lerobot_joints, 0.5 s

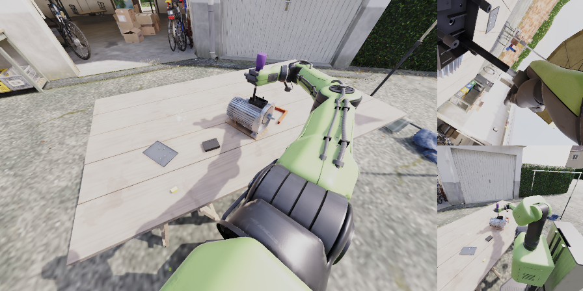R joints -8 87 42 80 -8, 459 -653 268, 99 -9 -7, 8 99 -7, 0, tips 11 59 120, 19 46 119, 5 46 75, -9 36 66. Torso joints 579. Base. Head -48 50. Camera 102 -58 570, 43 -48 -77, -74 -67 0
{"j1.pos": -8.4, "j2.pos": 86.9, "j3.pos": 41.8, "j4.pos": 79.9, "j5.pos": -7.7, "grip.pos": 0, "thumb_x.pos": 10.5, "thumb_y.pos": 58.7, "thumb_z.pos": 119.6, "index_x.pos": 19.3, "index_y.pos": 46.2, "index_z.pos": 119.2, "middle_x.pos": 5.4, "middle_y.pos": 45.6, "middle_z.pos": 75.0, "ring_x.pos": -9.3, "ring_y.pos": 35.7, "ring_z.pos": 65.6, "t1.pos": 578.8, "forward.pos": 0.0, "left.pos": 0.0, "turn_left.pos": 0.0, "pan.pos": -48.0, "tilt.pos": 49.9}

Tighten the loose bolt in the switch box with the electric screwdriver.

{"j1.pos": -8.3, "j2.pos": 86.8, "j3.pos": 41.7, "j4.pos": 80.0, "j5.pos": -7.8, "grip.pos": 0, "thumb_x.pos": 20.5, "thumb_y.pos": 84.6, "thumb_z.pos": 103.6, "index_x.pos": 20.3, "index_y.pos": 34.6, "index_z.pos": 112.8, "middle_x.pos": 5.8, "middle_y.pos": 45.2, "middle_z.pos": 71.9, "ring_x.pos": -9.3, "ring_y.pos": 36.8, "ring_z.pos": 60.8, "t1.pos": 578.9, "forward.pos": 0.1, "left.pos": 0.0, "turn_left.pos": 0.0, "pan.pos": -47.9, "tilt.pos": 50.0}
